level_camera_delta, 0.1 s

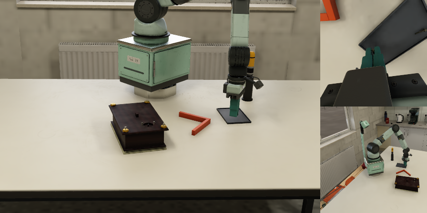R 296 672 1610, 0 100 0, 40 0 92, 6. Camera 710, 1 38 93, 100 -2 0

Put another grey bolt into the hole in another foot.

R505500490500481500494
